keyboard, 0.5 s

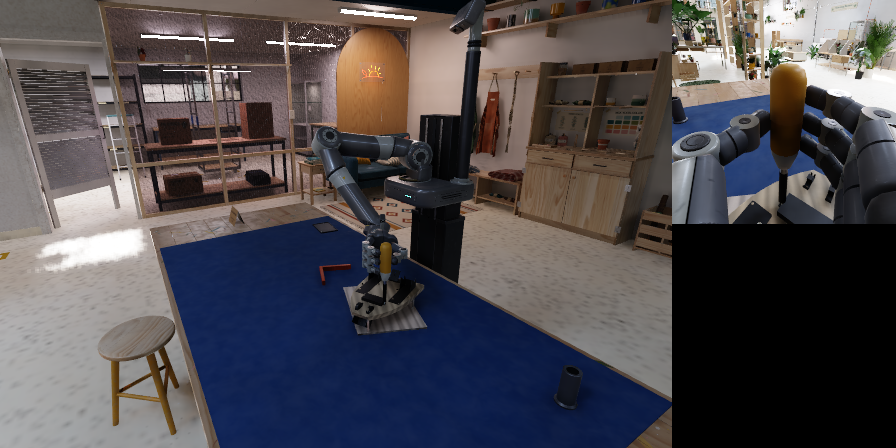R 143 478 1023, 0 -1 -100, -100 1 0, 28, tips 0 -24 174, 30 27 178, 0 27 178, -30 28 178. Base. Camera 690, -1 33 94, 100 2 0

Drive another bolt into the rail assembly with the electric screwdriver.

> f5 x15
